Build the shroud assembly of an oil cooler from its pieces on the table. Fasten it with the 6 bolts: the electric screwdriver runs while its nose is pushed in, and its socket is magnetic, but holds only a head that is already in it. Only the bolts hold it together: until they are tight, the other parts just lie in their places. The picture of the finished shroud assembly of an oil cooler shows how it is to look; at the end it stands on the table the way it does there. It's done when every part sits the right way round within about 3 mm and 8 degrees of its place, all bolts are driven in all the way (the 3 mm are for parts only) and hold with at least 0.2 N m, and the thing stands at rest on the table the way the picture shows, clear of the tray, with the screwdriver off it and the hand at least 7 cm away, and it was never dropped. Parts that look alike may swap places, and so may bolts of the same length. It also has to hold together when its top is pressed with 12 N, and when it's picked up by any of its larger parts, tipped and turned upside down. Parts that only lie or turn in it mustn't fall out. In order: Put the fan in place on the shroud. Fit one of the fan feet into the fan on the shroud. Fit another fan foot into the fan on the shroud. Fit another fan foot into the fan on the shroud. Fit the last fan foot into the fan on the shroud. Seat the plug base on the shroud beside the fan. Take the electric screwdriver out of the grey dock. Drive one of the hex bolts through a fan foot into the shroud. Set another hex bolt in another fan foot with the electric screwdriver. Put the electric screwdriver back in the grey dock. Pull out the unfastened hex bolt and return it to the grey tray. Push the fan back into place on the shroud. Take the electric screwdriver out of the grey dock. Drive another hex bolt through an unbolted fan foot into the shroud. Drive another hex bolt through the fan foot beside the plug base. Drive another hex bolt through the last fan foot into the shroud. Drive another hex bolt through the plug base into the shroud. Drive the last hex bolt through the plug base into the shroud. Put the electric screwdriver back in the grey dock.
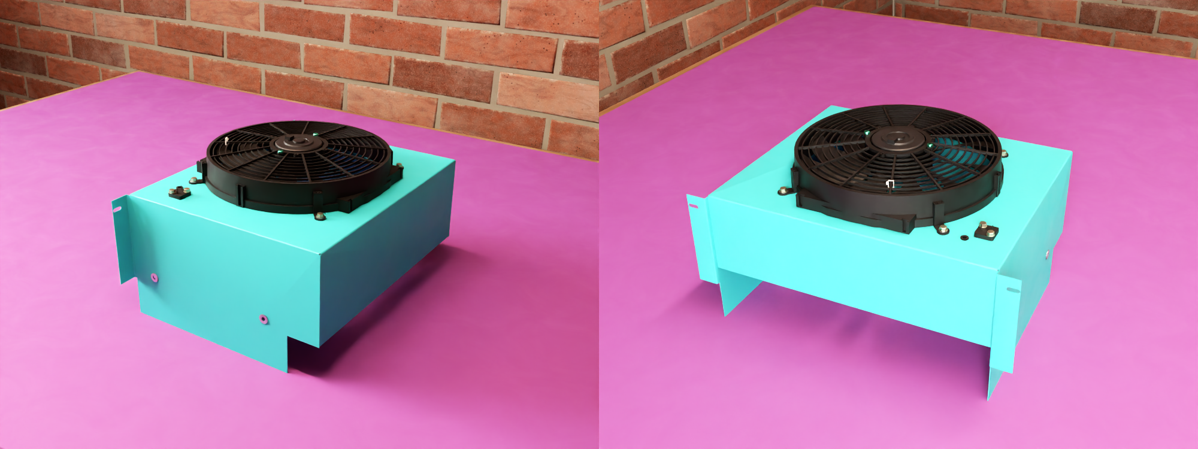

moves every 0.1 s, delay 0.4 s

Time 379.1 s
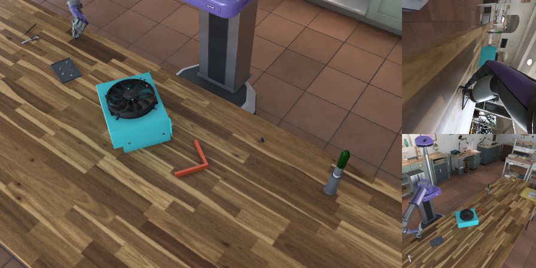C550 R346823676460565435585499447000t516542623i517557621m507535578r492529568l483531560e365781719

R509493472498519506500
R511494466497519506500
R513494462497519506500i500495499
R515494458497519505500
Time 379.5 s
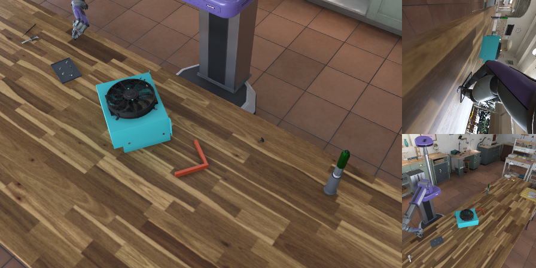C550 R347821669444561444572503431000t516542623i517557621m507535578r492529568l483531560e378779714

R516494455497519505500
R518493451497519505500
R520492449497518505500
R522492449497518504500
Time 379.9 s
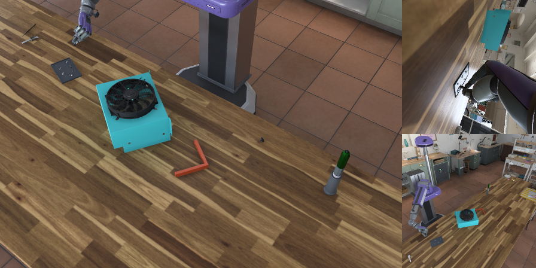C550 R351818654426554460550505414000t516542623i517557621m507535578r492529568l483531560e396778699

R523492449497518503500
R526493450499517502500
R529494450502517502500
R531492453503517503500
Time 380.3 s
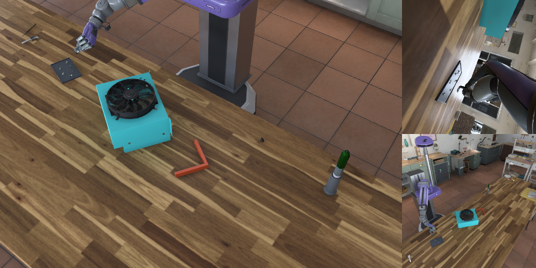C550 R357815634415548480525504403000t516542623i517557621m507535578r492529568l483531560e414777678

R533488456502517504500
R535484460500515504500
R536482463498512503500
R537483467497510502500
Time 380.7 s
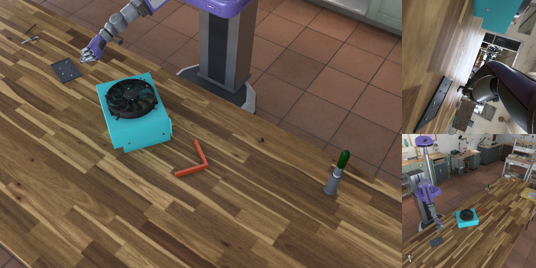C550 R368813615411546503499506400000t516542623i517557621m507535578r492529568l483531560e430775654

R540484469497508500500
R542483470497507499500
R543483472497506497500
R543483473496505496500
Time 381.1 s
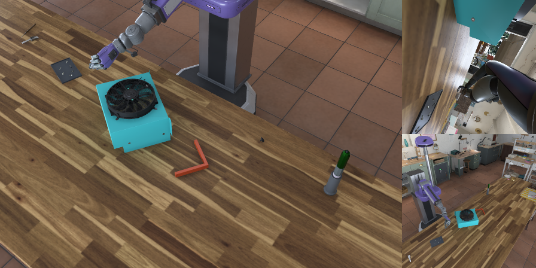C550 R383806599412543520480504402000t516542623i517557621m507535578r492529568l483531560e446772635

R543482475496505496500
R544481477496505496500
R545481479496505495500
R544482479497506495500
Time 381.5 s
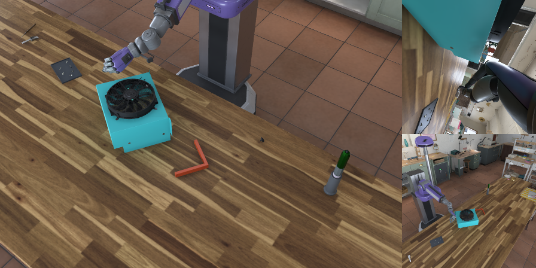C550 R401799587415547525471500404000t516542623i517557621m507535578r492529568l483531560e461766623

R545482478497506494500
R544485477497507493500
R542487477498509492500
R534492478498509492500
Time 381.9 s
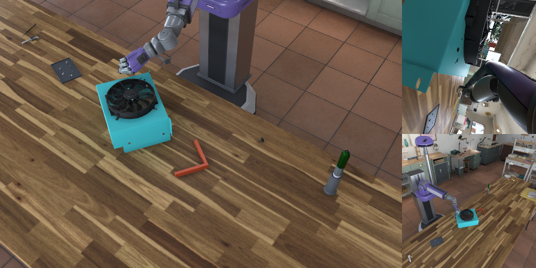C550 R420792578421554529464497407000t516542623i517557621m507535578r492529568l483531560e475758613

R522497482499509493500
R510500489499507495500
hold
hold
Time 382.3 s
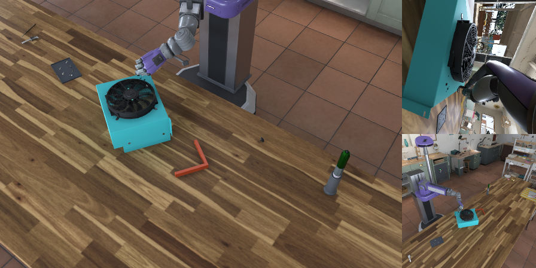C550 R438787568431563536453498412000t516542623i517557621m507535578r492529568l483531560e488751600

hold
hold
hold
hold
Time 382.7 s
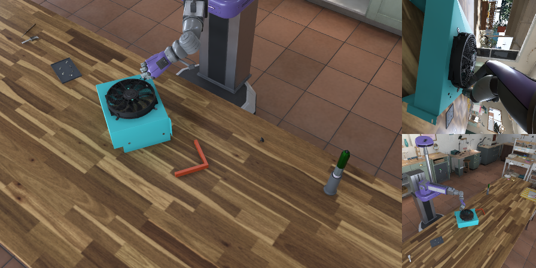C550 R441788565436566539447499415000t516542623i517557621m507535578r492529568l483531560e489749595

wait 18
Rt499509497
hold
Rt499509496
hold
hold
hold
Rm500499497
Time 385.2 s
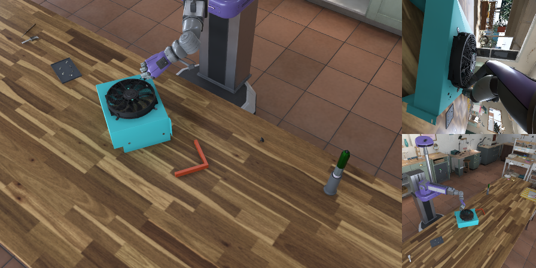C550 R441788565436566539447499415000t516542623i517557621m507535578r492529568l483531560e489749595

R498500500502500499500
R495501499504501498500
R494502498505502498500
R496503499
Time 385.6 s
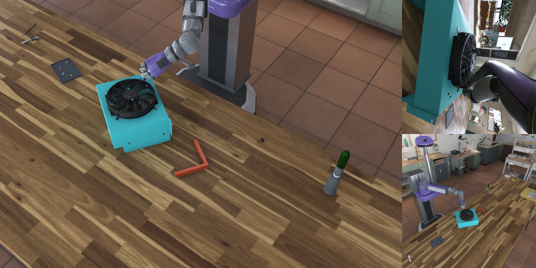C550 R441788565436566539447499415000t516542623i517557621m507535578r492529568l483531560e489749595

R498502500
hold
hold
hold
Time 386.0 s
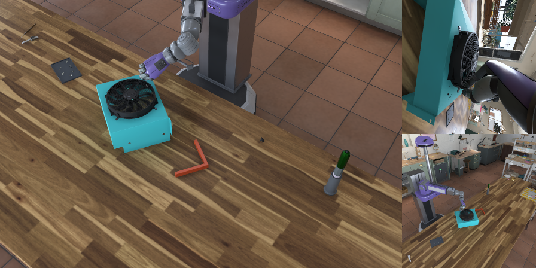C550 R440789564438565544446505416000t515543623i517557621m506535578r492529568l483531560e487749592

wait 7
Rt500508497
hold
hold
Rm500498498
R499500501
R500501501
R500502501m501499497
hold
R499500500
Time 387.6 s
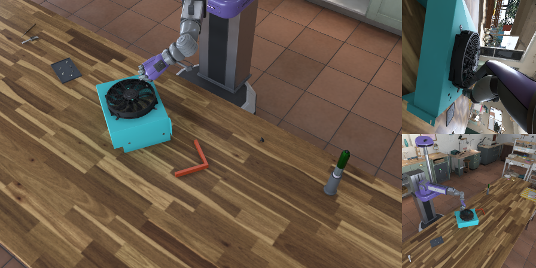C550 R439789564438565544446505416000t515542623i517557621m506535577r492529568l483531560e487750592

hold
hold
hold
hold
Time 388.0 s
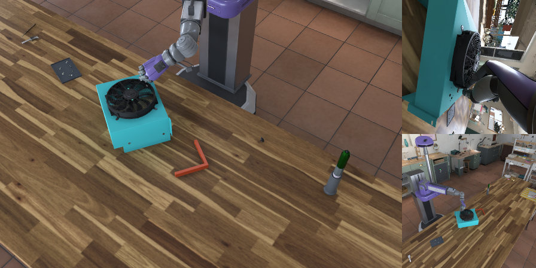C550 R439790564438565544446505416000t516542623i517557621m507535577r492529568l483531560e487750591

hold
hold
hold
hold
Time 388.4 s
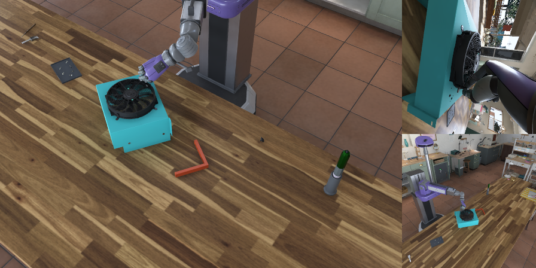C550 R439790564438565544446505416000t516542623i517557621m507535577r492529568l483531560e487750591

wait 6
Rt500507498i501496499m500499498
Rt500503499i500498499m500500499r500500499l500501500
Rt500500499i500501500m501500500r500500501l501500500
Rt500499500m501500500r500500501l500500501
Ri500501500m500500499r500500499l500499500
Rt500499500i500501500r500500499
Rt500498500i500503501
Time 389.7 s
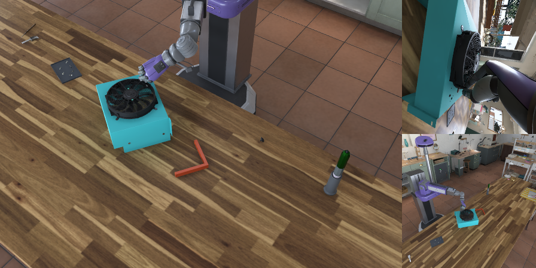C550 R439790564438565544446505416000t516541623i517557621m506535577r492529568l483531560e487750591

Rt500497500i499504501
Rt499496499m500500503r500500502l500500502
Ri499500500m500500506r500500504l500501505
Ri500499500m500501508r500500505
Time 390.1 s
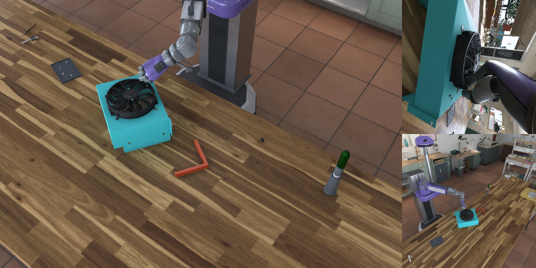C550 R439790564438565544446505416000t516540623i517558622m507535577r492529568l483530560e487750591

Rm500501506l499502506
Ri500499500m500501504r499501503l500501506
Rr499501503l500501506
hold
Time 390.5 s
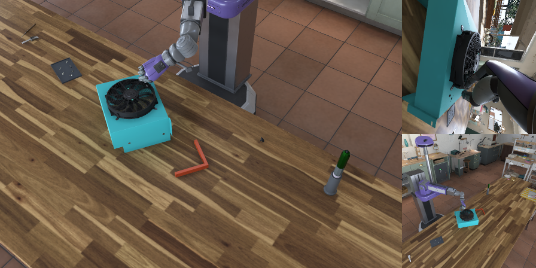C550 R439790564438565544446505416000t515536622i516561622m507535581r492529571l483530563e487750591

Rm500500501r500501502
Rr500501501
R500496502
R500492503
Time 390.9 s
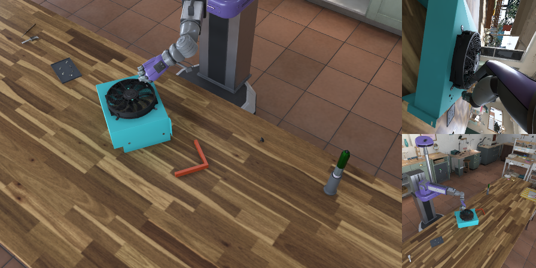C550 R439790564438565544446505416000t515536622i516560622m507536586r491530577l482532570e487750591

R500487503
R501484503
R501487503
R500493502501500500500
hold
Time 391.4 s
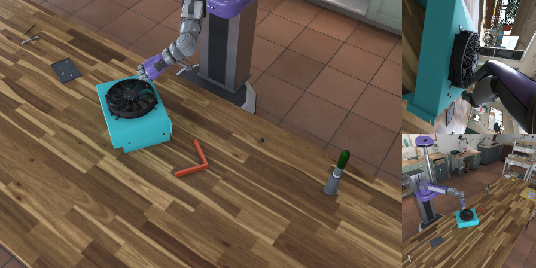C550 R440787565438565544446505416000t515536622i516560622m507536587r491531578l482532570e487748592

hold
hold
hold
hold
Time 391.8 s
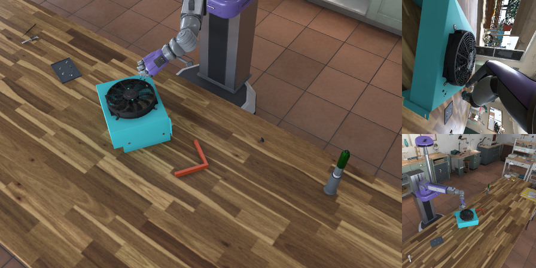C550 R440784565438565544446506416000t515536622i516560622m507536587r491531578l482532570e487745592

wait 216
R500498501
R499492501
R499484501
R500477501
R500475501
R500478501
R500482501
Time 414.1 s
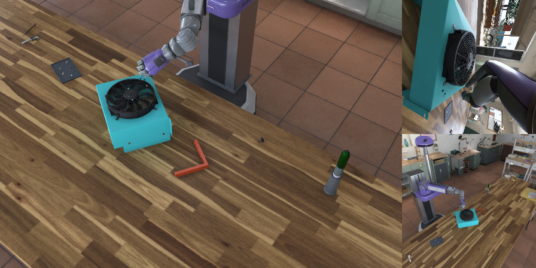C550 R440782565438565544446506416000t515536622i516560622m507536587r491531578l482532570e487743592

R500490501
hold
hold
hold
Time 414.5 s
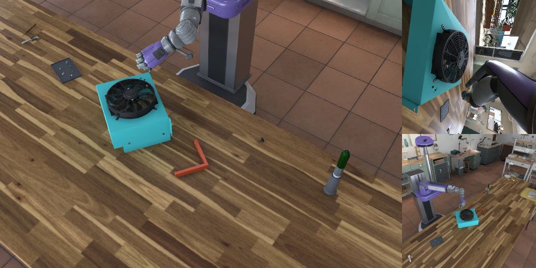C550 R440773565438565544446506416000t515536622i516560622m507536587r491531578l482532570e487736592

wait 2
B500503500
B500508500
B501514500
B501521500
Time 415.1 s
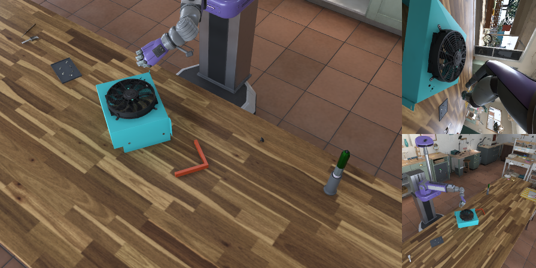C550 R440771565438565544446506416000t515536622i516560622m507536587r491531578l482532570e487735592

B501527500
B502532500
B502537500
B502542501
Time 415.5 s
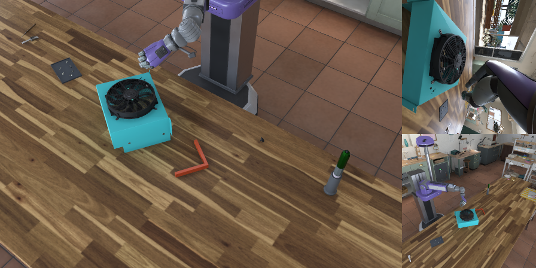C550 R444771561438565544446506416000t515536622i516560622m507536587r491531578l482532570e492735588

B502547501
B503552500
B503557500
B503560500
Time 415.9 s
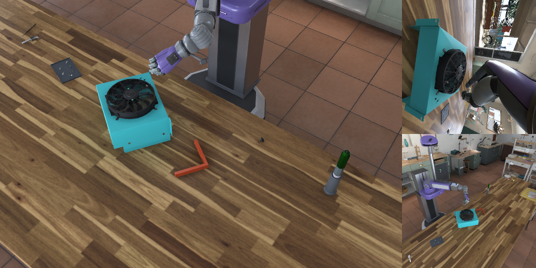C550 R457771551438565544446506416000t515536622i516560622m507536587r491531578l482532570e504735578

B503564500
B503567501
B503569501
B503570500
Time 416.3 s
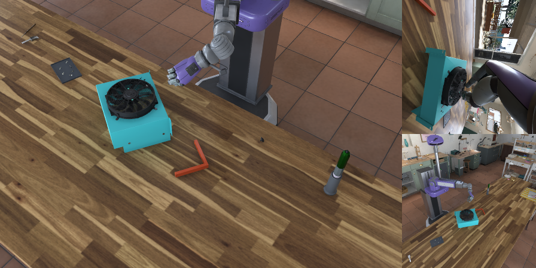C550 R475771536438565544446506416000t515536622i516560622m507536587r491531578l482532570e523735563

B504573500
B504572501
B503574500
B503574500
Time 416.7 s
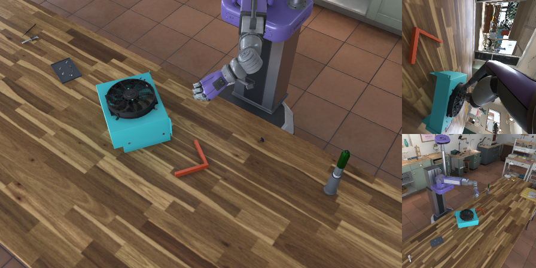C550 R499771516438565544446506416000t515536622i516560622m507536587r491531578l482532570e546735543

B504572501
B504571501
B503570500
B503568500
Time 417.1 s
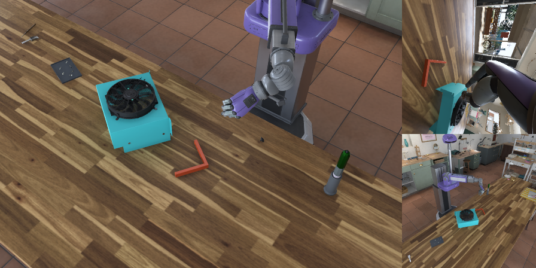C550 R524771496438565544446506416000t515536622i516560622m507536587r491531578l482532570e571735523

B503565500
B503562500
B503559501
B503555501
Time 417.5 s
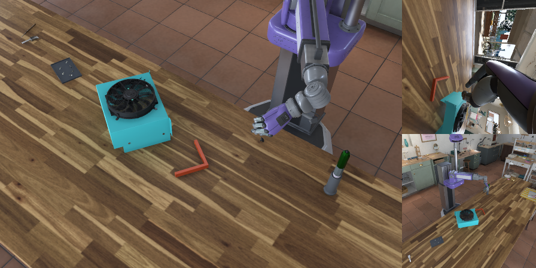C550 R548771476438565544446506416000t515536622i516560622m507536587r491531578l482532570e595735504

B502550500
B502546500
B502540500
B502535500
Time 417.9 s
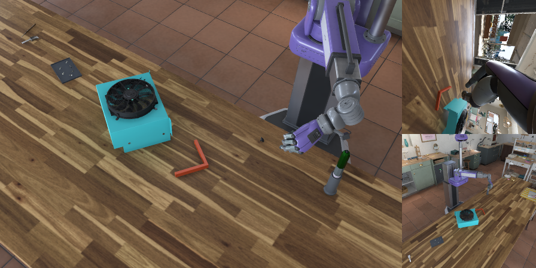C550 R568772460438565544447506416000t515536622i516560622m507536587r491531578l482532570e615735487

B501530500
B501524500
R499499502 B501519500
B501512500
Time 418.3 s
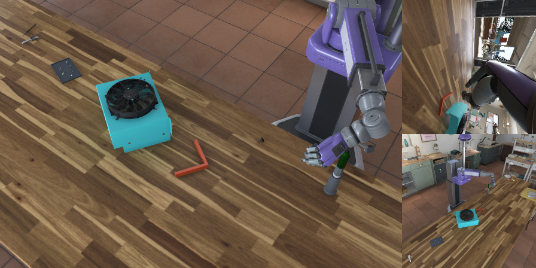C550 R582771448438565544447506416000t515536622i516560622m507536587r491531578l482532570e629735476

B500506500
hold
hold
hold
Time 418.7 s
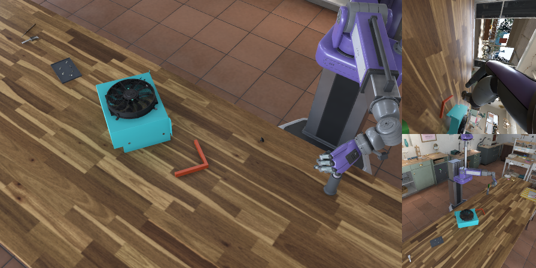C550 R588772443438565544447506416000t515536622i516560622m507536587r491531578l482532570e635735470

hold
hold
hold
hold
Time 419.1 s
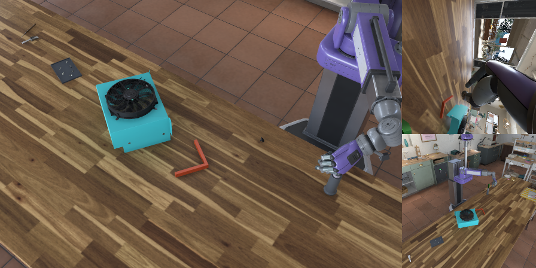C550 R589771443438565544447506416000t515536622i516560622m507536587r491531578l482532570e636735470

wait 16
R499500503499501500500t500497500i500502500
R496503507498505500500t500494500i499505501
R493506513496510500500t500493500i499507501
R490509518494514499500
R489511521493517499500
R489513522492518500500
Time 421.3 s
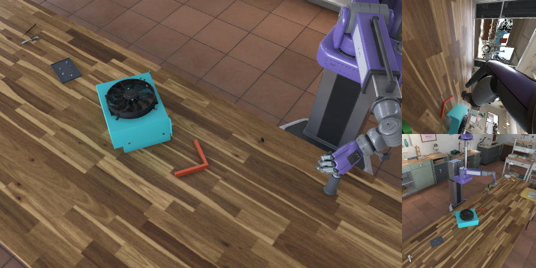C550 R588772443438565544446505416000t515534622i516561622m507536587r491531578l482532570e635736470

R489513522492518500500
R489512522493518500500
R489511522493518501500
R488511522493518501500
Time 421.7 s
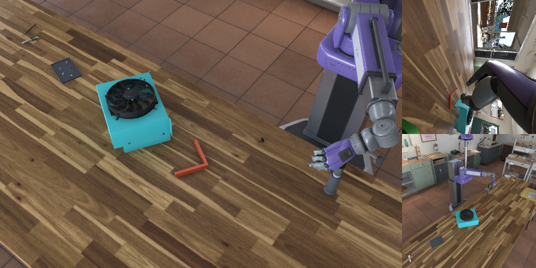C550 R585776451449570550429499430008t515528622i515567623m507536587r491531578l482532570e632739472

R488511522493518501500
R489512522493518501500
R489512522493518501500
R489512522493518501500
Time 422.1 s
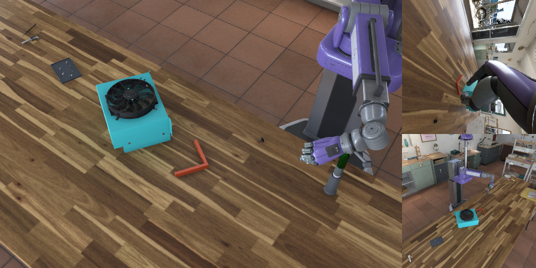C550 R581782460462575554413491451008t515528622i515567623m507536587r491531578l482532570e627743474

R489511521493518501500
R489512522493518502500
R489512522493518502500
R489511522493518502500
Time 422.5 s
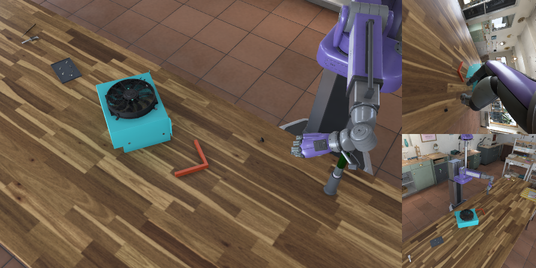C550 R577788469475581554404486476008t515528622i515567623m507536587r491531578l482532570e621747476

R490511521494518502500
R490512521494518502500
R490512521494518502500
R490512521493518502500
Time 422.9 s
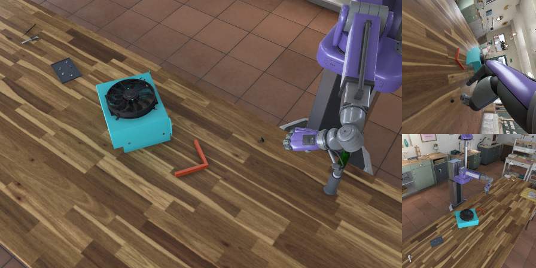C550 R573793478487586550402483504008t515528622i515567623m507536587r491531578l482532570e614751479

R491512521494518502500
R491512521494518502500
R491512520494518503500
R491512520494518503500
